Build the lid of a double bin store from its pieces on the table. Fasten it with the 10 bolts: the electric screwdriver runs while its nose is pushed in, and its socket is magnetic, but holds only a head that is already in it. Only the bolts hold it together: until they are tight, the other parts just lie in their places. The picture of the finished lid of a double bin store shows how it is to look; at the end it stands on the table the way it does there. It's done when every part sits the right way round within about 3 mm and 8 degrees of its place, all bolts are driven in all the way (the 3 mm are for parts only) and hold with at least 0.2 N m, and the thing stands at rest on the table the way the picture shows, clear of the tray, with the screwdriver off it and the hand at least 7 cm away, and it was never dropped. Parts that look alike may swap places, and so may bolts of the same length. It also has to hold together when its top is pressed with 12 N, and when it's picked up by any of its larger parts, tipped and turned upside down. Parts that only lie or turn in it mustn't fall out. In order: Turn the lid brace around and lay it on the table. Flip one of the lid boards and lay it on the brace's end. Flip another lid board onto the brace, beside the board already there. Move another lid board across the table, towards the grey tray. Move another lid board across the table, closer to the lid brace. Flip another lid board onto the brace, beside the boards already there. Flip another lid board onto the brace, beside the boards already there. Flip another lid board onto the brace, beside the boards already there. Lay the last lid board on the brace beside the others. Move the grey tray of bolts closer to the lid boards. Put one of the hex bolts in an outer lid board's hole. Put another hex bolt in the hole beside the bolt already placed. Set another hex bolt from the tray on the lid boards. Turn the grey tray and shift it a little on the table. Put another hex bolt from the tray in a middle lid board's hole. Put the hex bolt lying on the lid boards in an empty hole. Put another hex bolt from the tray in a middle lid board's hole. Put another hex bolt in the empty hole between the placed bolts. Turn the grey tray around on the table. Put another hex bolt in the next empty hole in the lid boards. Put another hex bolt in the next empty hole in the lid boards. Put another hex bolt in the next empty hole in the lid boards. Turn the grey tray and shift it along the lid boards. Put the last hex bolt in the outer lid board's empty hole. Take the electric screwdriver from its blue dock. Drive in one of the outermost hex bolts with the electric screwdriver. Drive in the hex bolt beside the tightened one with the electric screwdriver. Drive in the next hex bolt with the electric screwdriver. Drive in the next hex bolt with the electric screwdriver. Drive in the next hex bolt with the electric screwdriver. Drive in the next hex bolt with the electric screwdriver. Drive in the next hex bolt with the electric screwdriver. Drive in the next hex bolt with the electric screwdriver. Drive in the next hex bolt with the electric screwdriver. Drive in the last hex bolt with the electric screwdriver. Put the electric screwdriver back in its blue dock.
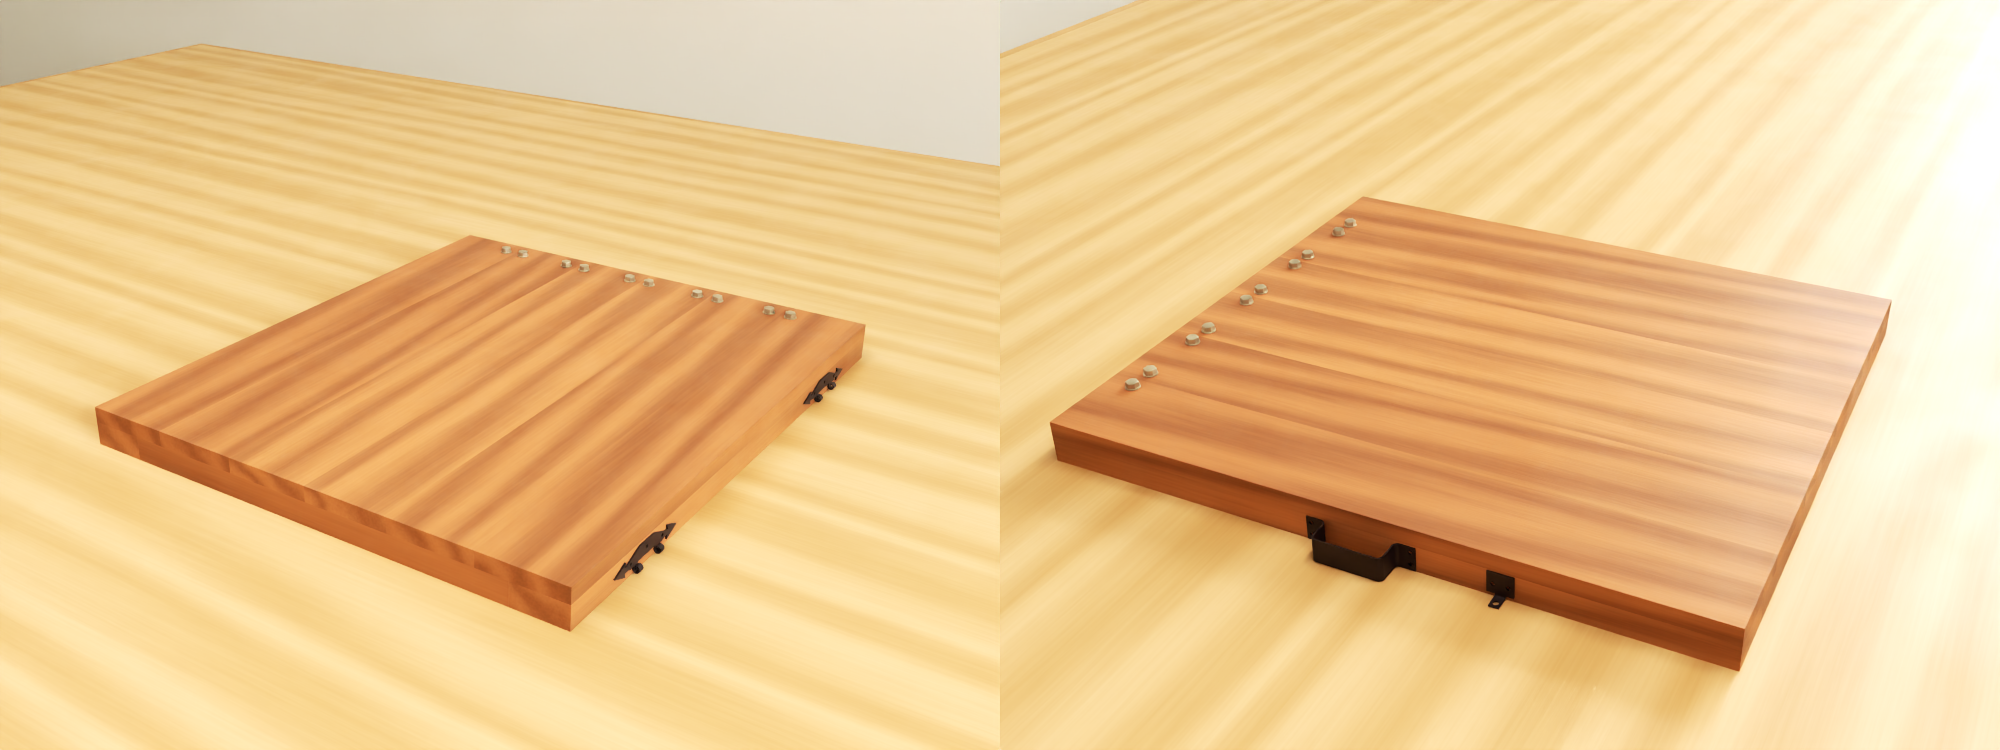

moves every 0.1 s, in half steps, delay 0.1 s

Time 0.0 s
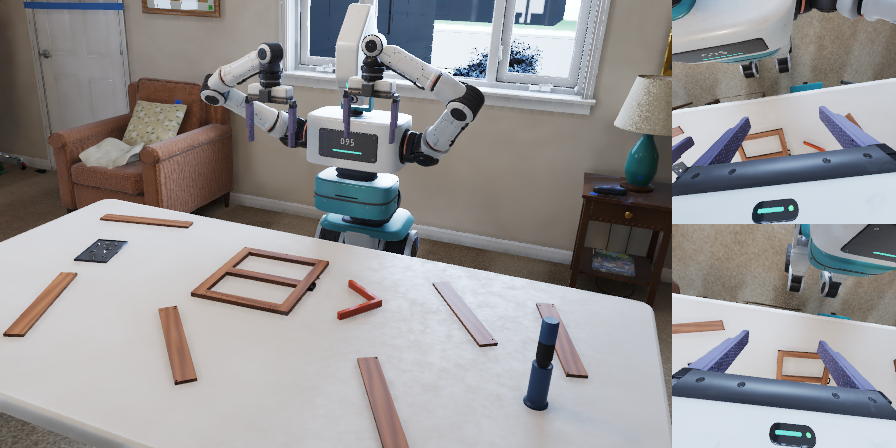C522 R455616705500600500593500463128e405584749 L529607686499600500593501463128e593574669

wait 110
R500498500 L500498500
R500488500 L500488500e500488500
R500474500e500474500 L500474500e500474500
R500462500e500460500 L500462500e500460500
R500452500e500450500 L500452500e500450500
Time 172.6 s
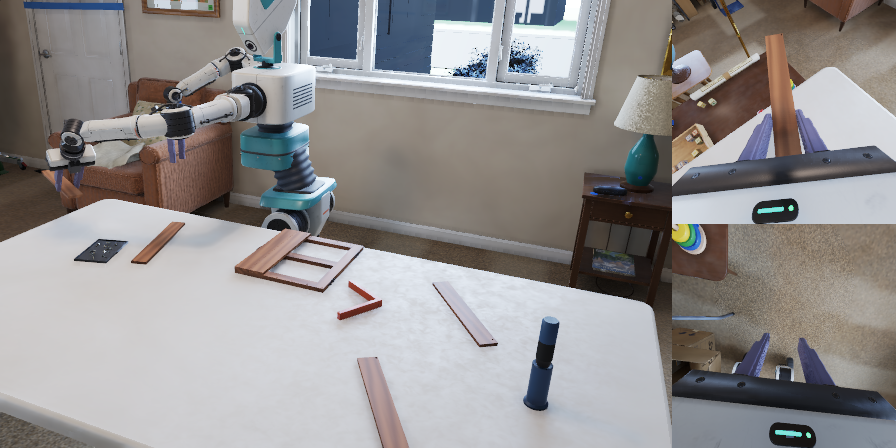C522 R342675852500600500535500594053e401577887 L293656705464578551581500558044e394594668

L517492569501560502500
L539496556501562502500
L560502543500562500500
L568502538500562500500
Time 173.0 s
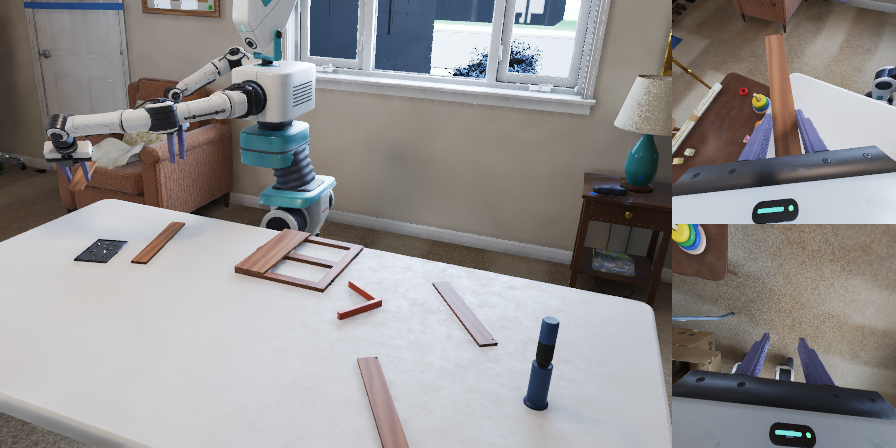C522 R342676852501600500535500594053e400577887 L301655721494578562600500509044e379592676

L570502534500562500500e475494520
Re504506502 L570502534500562500500
L572504533500562500500e478496521
Re503504500 L570502529499560498500
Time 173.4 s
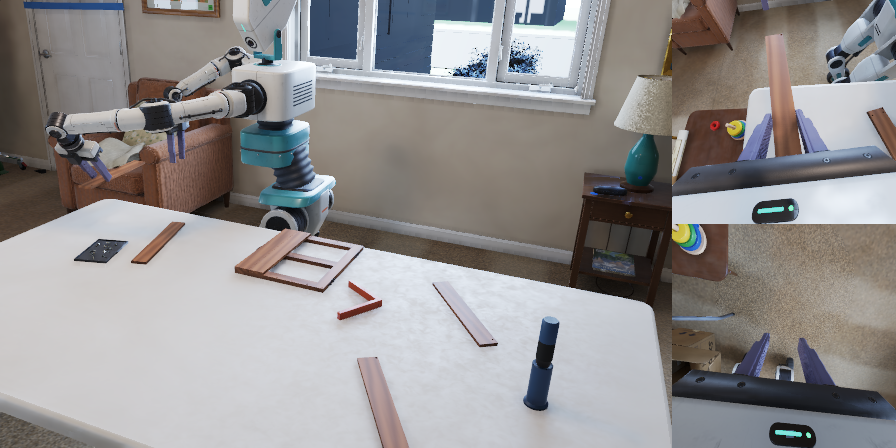C522 R342676852501600500535500594053e400577887 L316656728523578558593501462044e375593680

L566498527500558500500e478490521
Re503506500 L566500527500560500500
L566496527500560500500e479488522
Re503506500 L573504517500558497500
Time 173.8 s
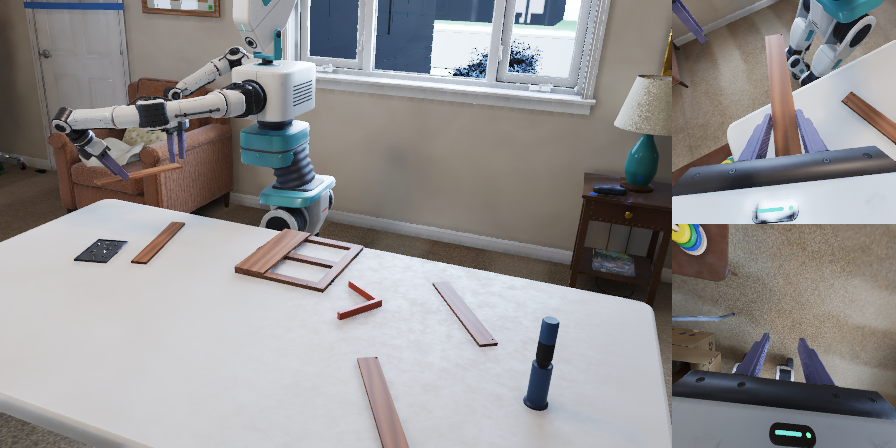C522 R342676852501600500535500594053e400577887 L331656734546579541566501425044e371592684

L577508509502556499500e496492505
Re503506500 L581522494499552498500
L583526486500548500500e512498489
Re503506500 L583532478500546497500
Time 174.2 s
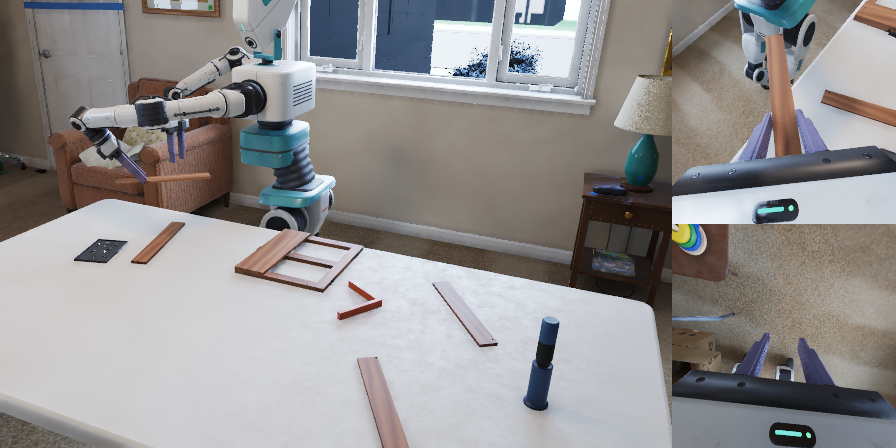C522 R342676852501600500535500594053e400577887 L347660734558579521534500406044e371592684

L580530478502544499500e514500485
L579530476500542497500
L573522478500542500500
L576528476500544500500
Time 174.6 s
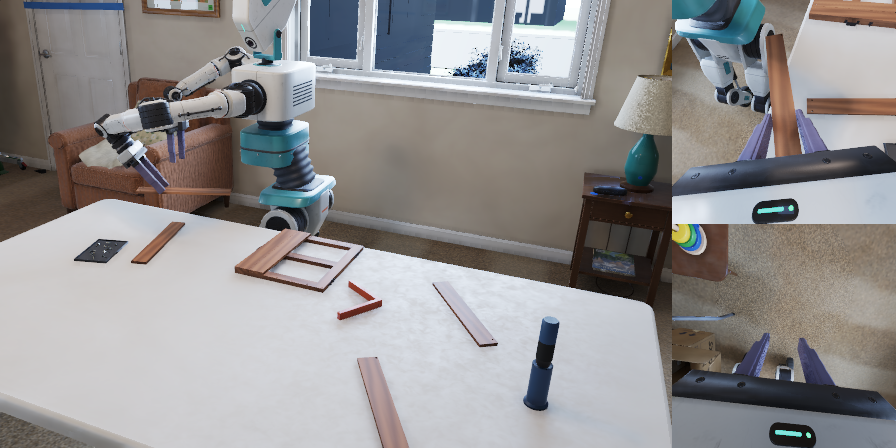C522 R342676852500600500535500594053e400577887 L364666729562579501500500400044e375592680

L580528478499544498500
L581530480499544498500
L579532481500544497500
L576530483500544497500
